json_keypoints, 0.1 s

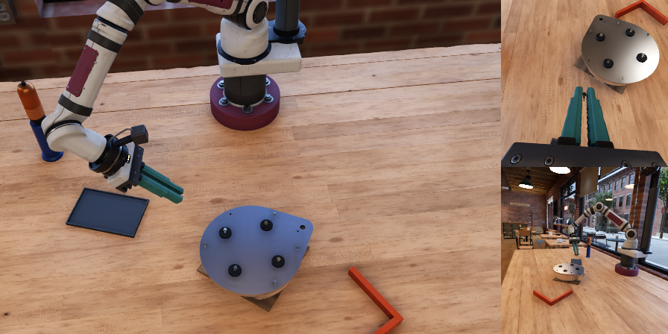R 342 -172 119, 5 67 -74, 99 -15 -6, 6. Camera 985 -111 954, -64 8 -77, 12 99 0
{"arm": {"points": [335.8, -252.7, 207.4, 329.3, -170.2, 119.5, 355.3, -174.0, 117.9]}}

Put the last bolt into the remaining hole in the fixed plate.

{"arm": {"points": [324.5, -221.8, 176.9, 338.5, -119.4, 114.5, 364.8, -127.0, 113.9]}}
